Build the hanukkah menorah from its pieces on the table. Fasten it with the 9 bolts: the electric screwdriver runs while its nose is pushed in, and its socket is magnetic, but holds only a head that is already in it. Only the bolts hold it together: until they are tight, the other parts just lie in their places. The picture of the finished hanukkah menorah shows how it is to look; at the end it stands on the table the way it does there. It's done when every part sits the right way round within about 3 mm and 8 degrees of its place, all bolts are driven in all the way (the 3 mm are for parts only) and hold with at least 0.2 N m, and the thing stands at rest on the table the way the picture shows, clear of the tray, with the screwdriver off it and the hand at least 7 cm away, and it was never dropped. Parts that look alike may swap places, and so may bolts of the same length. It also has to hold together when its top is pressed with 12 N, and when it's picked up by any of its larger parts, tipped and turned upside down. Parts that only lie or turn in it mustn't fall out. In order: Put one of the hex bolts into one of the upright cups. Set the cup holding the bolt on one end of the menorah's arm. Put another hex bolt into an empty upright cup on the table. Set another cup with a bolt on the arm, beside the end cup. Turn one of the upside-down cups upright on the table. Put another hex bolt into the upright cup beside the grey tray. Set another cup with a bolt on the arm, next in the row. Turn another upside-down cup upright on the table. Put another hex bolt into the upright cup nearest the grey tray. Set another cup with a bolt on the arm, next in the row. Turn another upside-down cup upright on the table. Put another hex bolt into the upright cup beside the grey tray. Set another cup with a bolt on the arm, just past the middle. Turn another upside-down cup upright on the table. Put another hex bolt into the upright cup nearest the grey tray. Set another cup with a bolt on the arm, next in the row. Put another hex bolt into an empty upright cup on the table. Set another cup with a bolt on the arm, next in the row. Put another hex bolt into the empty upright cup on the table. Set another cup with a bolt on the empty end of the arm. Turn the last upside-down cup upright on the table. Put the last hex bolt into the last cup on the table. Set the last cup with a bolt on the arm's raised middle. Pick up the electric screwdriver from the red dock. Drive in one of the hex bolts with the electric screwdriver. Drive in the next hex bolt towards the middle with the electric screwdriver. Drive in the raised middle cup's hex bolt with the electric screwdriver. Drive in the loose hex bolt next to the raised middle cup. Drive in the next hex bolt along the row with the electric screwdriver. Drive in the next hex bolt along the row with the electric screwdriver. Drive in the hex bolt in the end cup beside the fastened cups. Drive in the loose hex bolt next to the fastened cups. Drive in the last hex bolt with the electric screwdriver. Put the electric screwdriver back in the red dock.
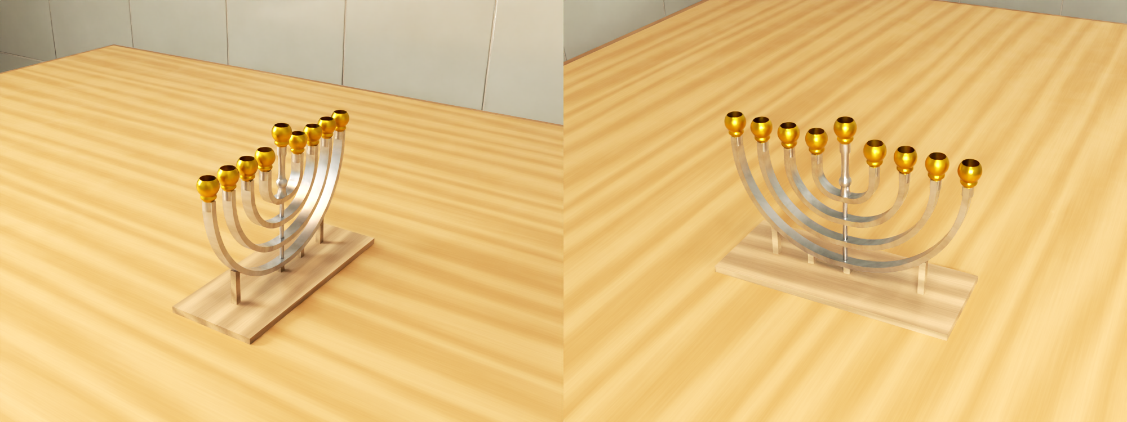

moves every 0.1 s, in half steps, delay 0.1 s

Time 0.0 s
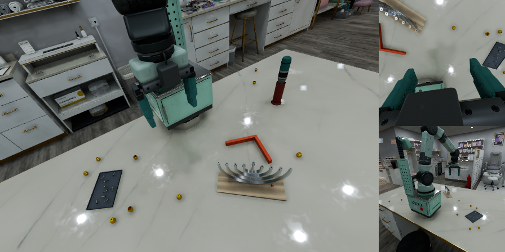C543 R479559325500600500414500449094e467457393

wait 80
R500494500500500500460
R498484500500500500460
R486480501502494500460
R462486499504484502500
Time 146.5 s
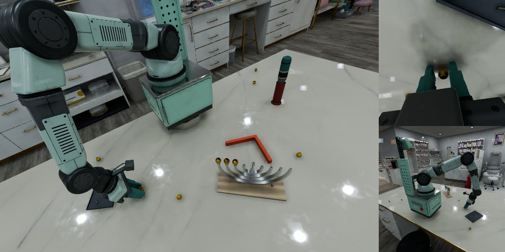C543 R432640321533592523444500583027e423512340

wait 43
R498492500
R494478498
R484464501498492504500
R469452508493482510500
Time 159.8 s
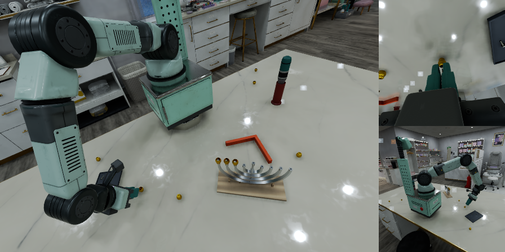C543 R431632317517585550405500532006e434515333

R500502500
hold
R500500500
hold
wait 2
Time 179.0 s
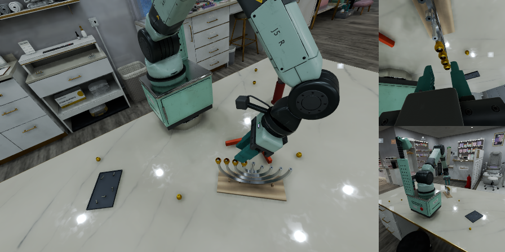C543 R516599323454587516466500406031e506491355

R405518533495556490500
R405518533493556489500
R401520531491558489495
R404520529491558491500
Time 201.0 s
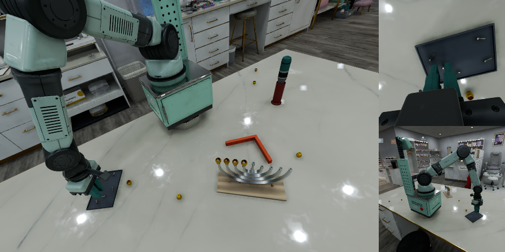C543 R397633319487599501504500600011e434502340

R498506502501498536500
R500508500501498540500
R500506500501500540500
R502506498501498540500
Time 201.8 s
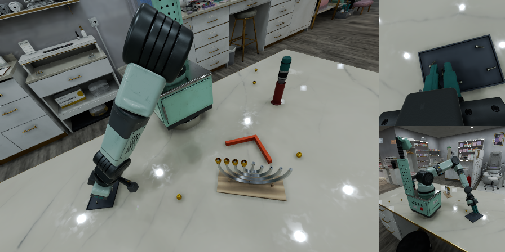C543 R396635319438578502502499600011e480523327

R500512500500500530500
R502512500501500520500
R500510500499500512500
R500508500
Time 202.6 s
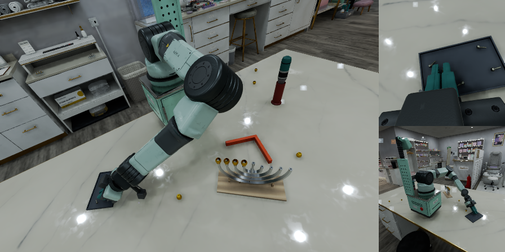C543 R397638319423564501502500600007e503549332

hold
R500500500500500500497
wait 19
R502498502
R502488502500500498500
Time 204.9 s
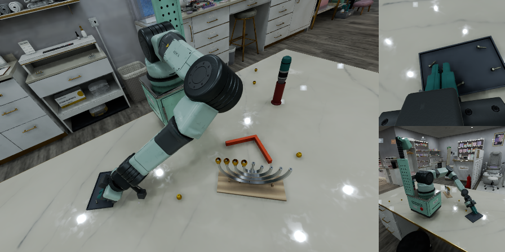C543 R397638319423564501502500600006e503549332

R504476504501502492500
R510468507500510478500
R515470509499516466500
R519478513495520456500
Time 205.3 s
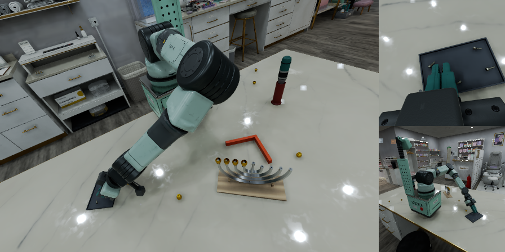C543 R398634320428570503505500600006e499538330

R519490515494522451500
R519494515492522451500e367396510
R519496517492522451500
R521498518490522451500
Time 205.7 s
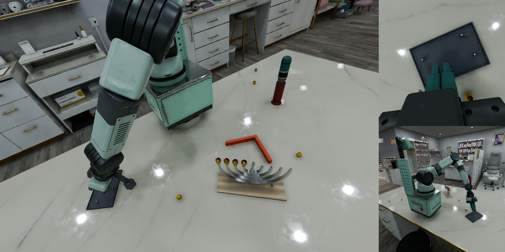C543 R402631323456589509520500598006e474512330

R521496518486524451500
R521498518483522453500
R521498518481522452500
R523498518481522452500
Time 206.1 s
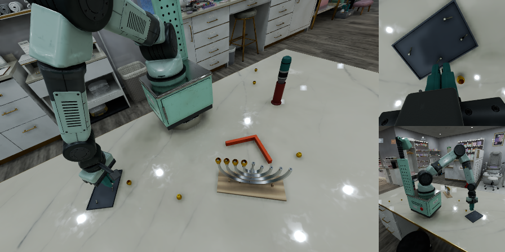C543 R406630326489599504535500594006e445498338

R523498518479522454500
R523500520477522454500
R523502520475522456500
R521506520475522460500
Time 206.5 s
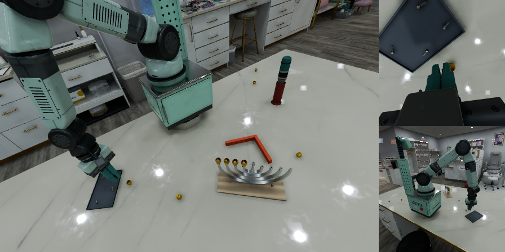C543 R412630330525596486551500586006e412496358

R519510517476518466500
R511514509484512477500
R506514502491506487500
R502510500
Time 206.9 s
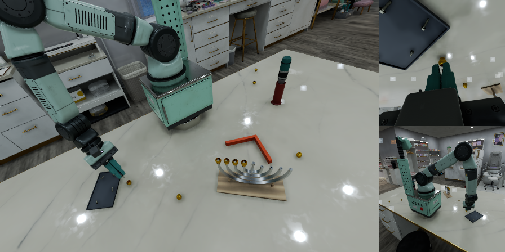C543 R415631333540587470560500580006e398501368

R502504500
hold
hold
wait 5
R506502494
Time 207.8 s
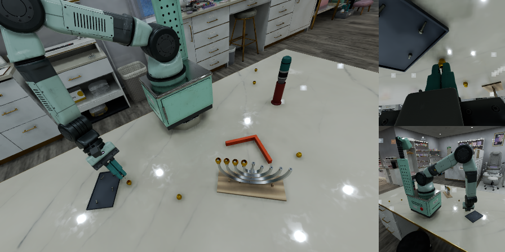C543 R415633333542585468560500580006e396503369

R513506489
R515510489
R508516495
R504518496
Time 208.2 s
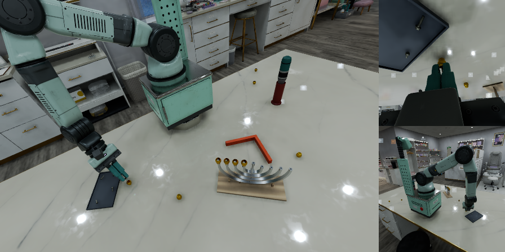C543 R417634331542585468560500580006e396504368

R500516500
R500510500
hold
hold
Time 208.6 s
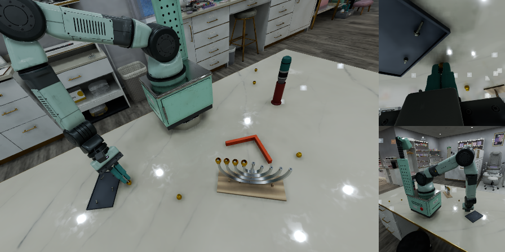C543 R418637331542585468561500580006e395507368

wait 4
R500500500502500500520
hold
hold
hold
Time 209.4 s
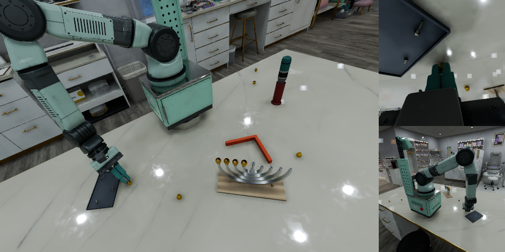C543 R417637331542585469560499580013e395507367

hold
hold
R502502498
R506506494
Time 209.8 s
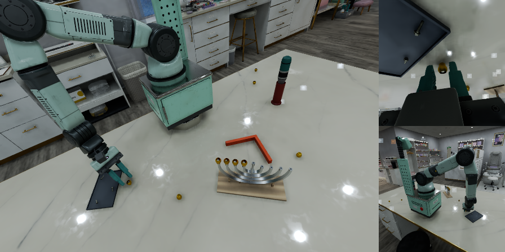C543 R417637331542585469561499580026e395507367

R513510493
R513510491
R511508493500500500488
hold
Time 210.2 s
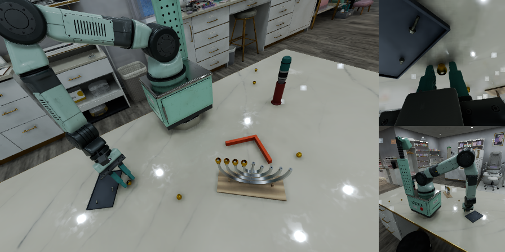C543 R420639329542585469561499580026e395509366

hold
hold
hold
hold
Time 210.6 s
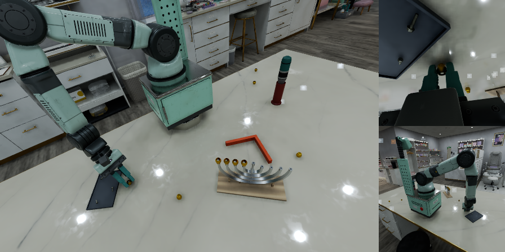C543 R420639329542586469560499580017e395509366

R500498500
R500494500
R500488500
R500484500
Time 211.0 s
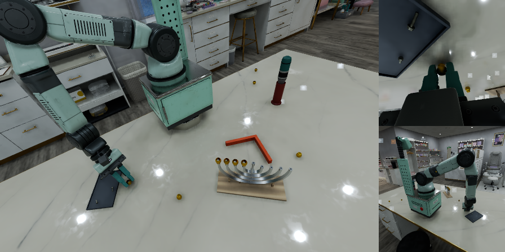C543 R420638329542586469560499580017e395509366

R500484500
hold
hold
hold
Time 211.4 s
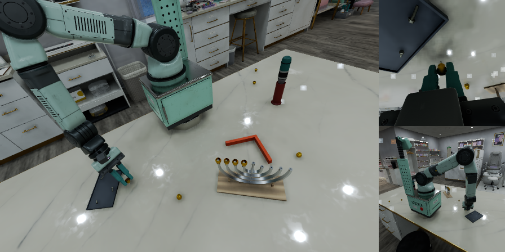C543 R420636329542586469560499580017e396506366

hold
Re511498487
hold
hold
hold
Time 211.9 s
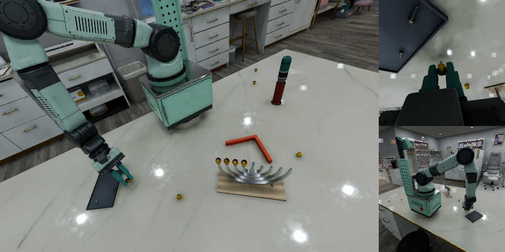C543 R420636329542585469560499580017e398506364

hold
R502490500
R506478500500496500500
R520462497500482500500
R540452497500466500500
R558450496500452500500
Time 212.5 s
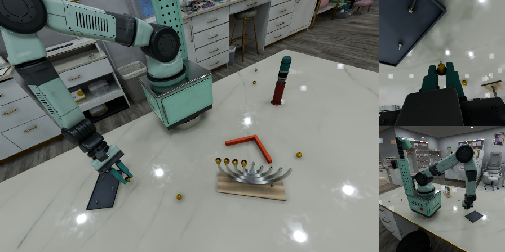C543 R422632329543585471556500583017e402502363

R566456497500446500500
R569460495500442500500
R567464495500442500500
R569464495500442500500
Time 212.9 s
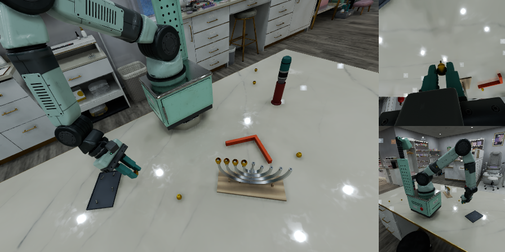C543 R435622328550586489522500598017e416493356

R567464495502444498500
R567466495502442498500
R568466497500442500500
R566468497500442500500
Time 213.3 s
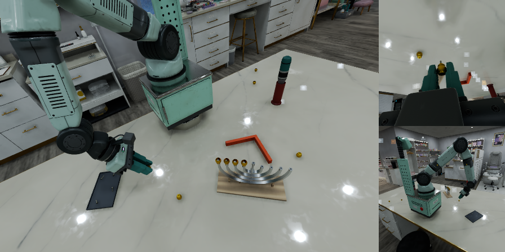C543 R449614327551585511479499598017e431489350

R567470495500442500500
R567472495500442500500
R567472493500442500500
R567476493500442500500
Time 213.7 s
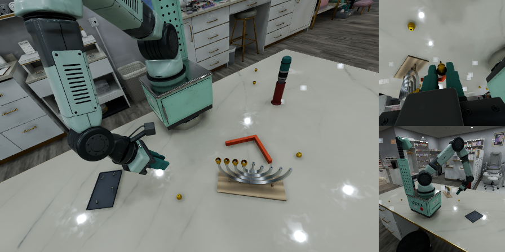C543 R463608327541586531441500580017e446486348

R569480493500442500500
R567482495500444500500
R567484493500442498500
R565486493500442500500
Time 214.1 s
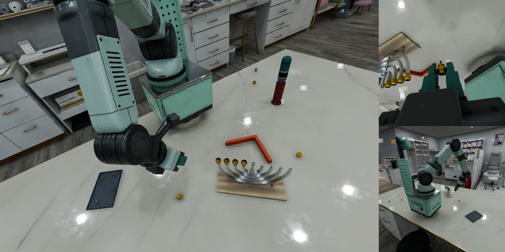C543 R477603325525586545413500549017e459486346

R565490493500442500500
R567490493500442500500
R567490495500444500500
R569492493500442500500
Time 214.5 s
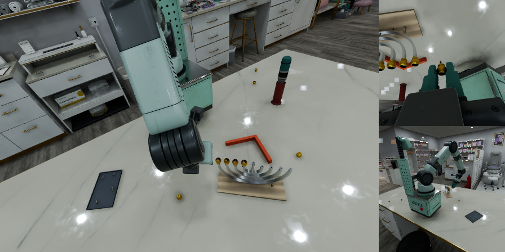C543 R491601324504586552400500508017e471488344

R565496491500444500500
R567496491500442500500
R569496491500442500500
R569500491500442500500
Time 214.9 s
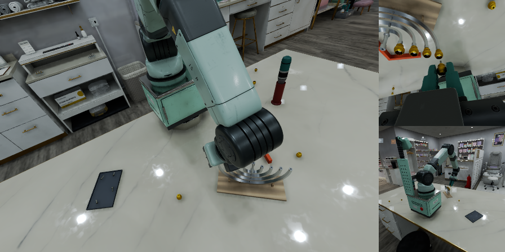C543 R507599322480585548408500461017e488493344

R565502493500444500500
R567502493500442500500
R567502493500442500500
R565506493500442500500
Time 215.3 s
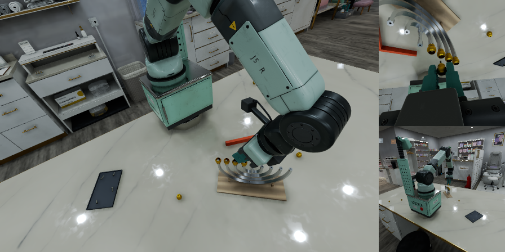C543 R519599320464585538428500431017e497497345

R565510493500444500500
R561512492498448500500
R551512494498454500500
R536512495500468500500
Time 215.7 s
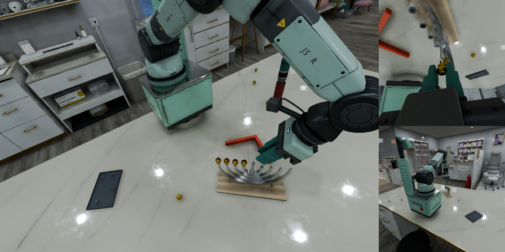C543 R534601318451585518466500406017e511504349

R522514498500480500500
R508510499
R502504500
R500500500500500500500
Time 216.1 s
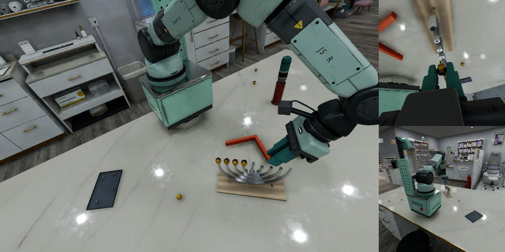C543 R538603318449585511478500402017e514506349

R500500500
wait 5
R498500500
R490502501
R482506503
R476510504
R476514504
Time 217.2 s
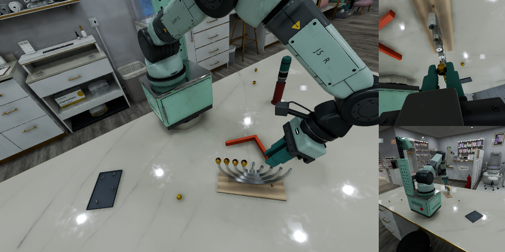C543 R536604318449585511478500402017e513505349

R486518503
R494518502
R498516502
R500512500500498500500
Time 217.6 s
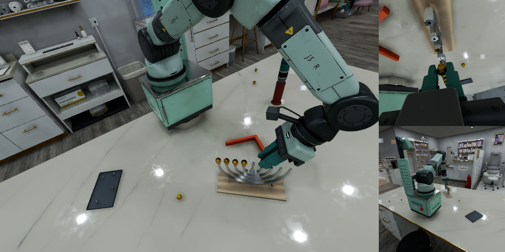C543 R533608319449585511478500402017e512505348

R504510500
R504506498
R498502498
R496500498
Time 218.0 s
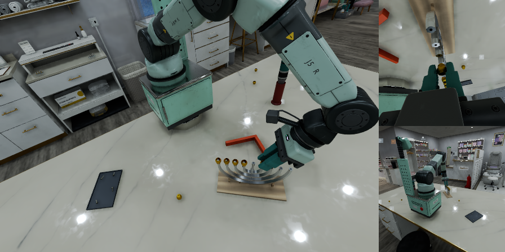C543 R533610319449585511479500402017e512507348

R496500502
hold
R500500504
R504500502
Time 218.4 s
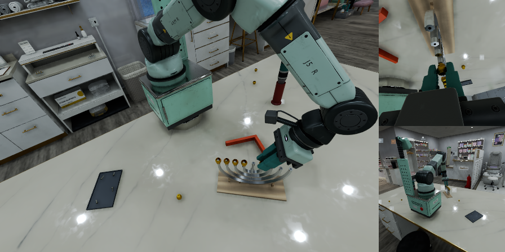C543 R533610319449585511479500402017e512506348

R504502500
R502502496
R498500496
R496500498
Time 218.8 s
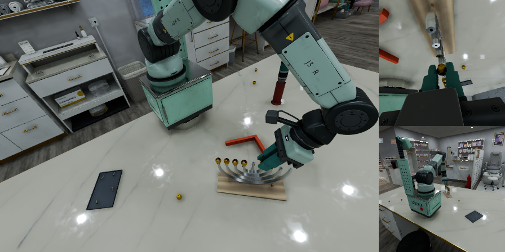C543 R533610319449585511479500402017e512507348

R498502500
R500504502
hold
R500500502500500500515
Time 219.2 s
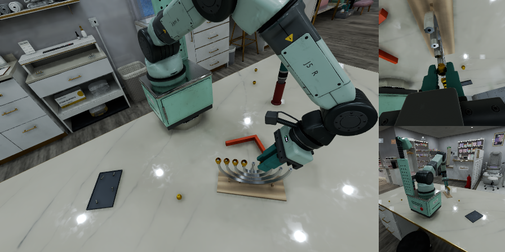C543 R533610319449585511479500402017e512507348

R500500500500500500514
hold
R500500500
hold
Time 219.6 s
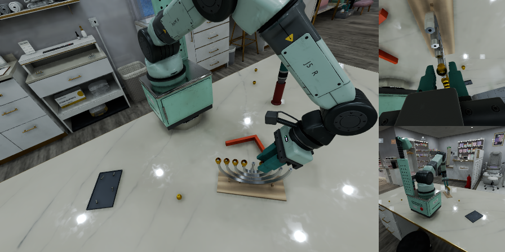C543 R533610319449585511479500402032e512507348

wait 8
R500500500500500500483
hold
hold
hold
hold
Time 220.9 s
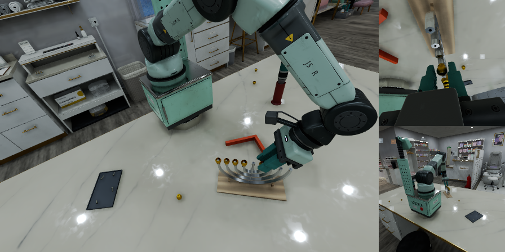C543 R533610319449585511479500402017e512507348

R502498500
R504496498
hold
R498498498
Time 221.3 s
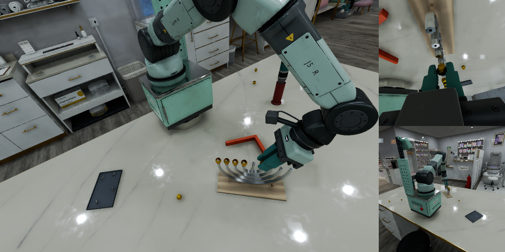C543 R533610319449585511479500402017e513507348

R496500500
R496500502
hold
R502500502
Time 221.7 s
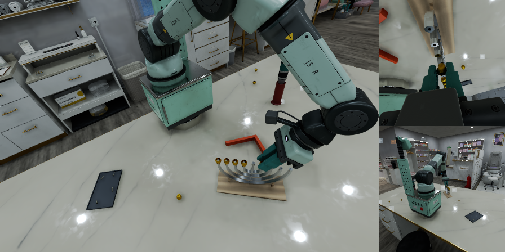C543 R533610319449585511479500402017e512506348

R504502502
R504502498
hold
R498500496
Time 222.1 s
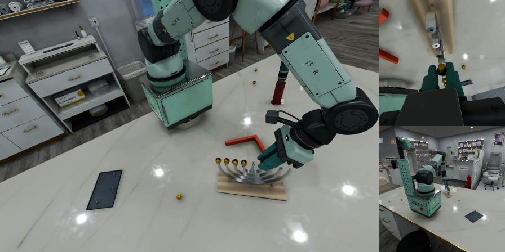C543 R533610319449585511479500402017e513507348

hold
R498502502
hold
R500502502500500500515
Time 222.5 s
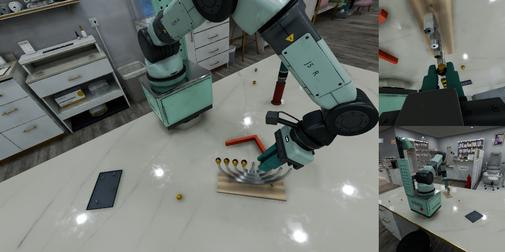C543 R533610319449585511479500402017e512507348

R500502500500500500514
hold
hold
hold
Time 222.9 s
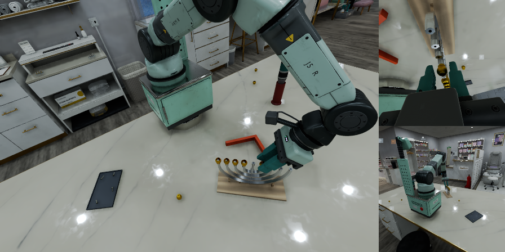C543 R533610319449585511479500402032e513507348

hold
hold
hold
hold
